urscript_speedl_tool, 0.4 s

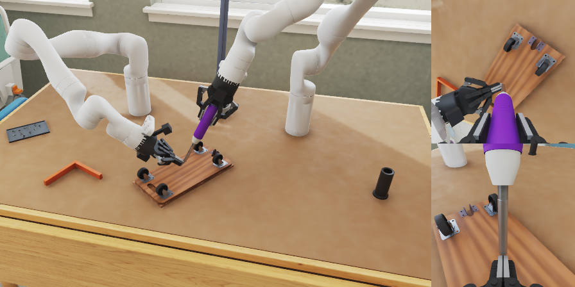R -126 804 1047, 76 64 10, 13 0 -99, 0. L -19 643 1063, -43 90 -5, 88 41 -23, 37. Camera 868, 0 57 82, 100 0 0

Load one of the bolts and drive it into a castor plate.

speedl(in_tool([-0.001, -0.001, 0.002, 0.00, 0.00, 0.00]), a=5) # right
rq_move(210) # right
speedl(in_tool([0.000, 0.000, 0.000, 0.00, 0.00, 0.00]), a=5) # left
rq_move(175) # left
